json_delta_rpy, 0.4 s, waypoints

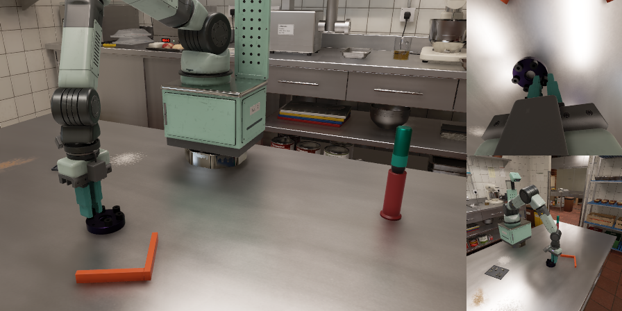R 509 -35 57, 0 0 -100, 99 -11 0, 15. Camera 1083 569 480, -84 -40 -36, -42 91 0

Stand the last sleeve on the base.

{"arm": {"position": {"x": -0.7, "y": 0.1, "z": -3.6}, "rotation": {"roll": 0.2, "pitch": 0.2, "yaw": -0.3}, "grip": 0.00}}
